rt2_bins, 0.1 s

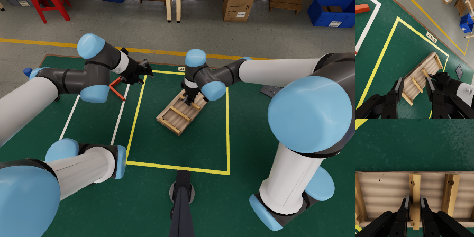R 426 -4 56, 0 0 -100, -85 53 0, 18. L 419 202 211, 34 -39 -86, 34 -79 50, 46. Camera -96 7 845, 47 5 -88, 11 -99 0

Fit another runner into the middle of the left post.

0 128 129 127 128 128 128 226 128 128 128 128 128 128 118
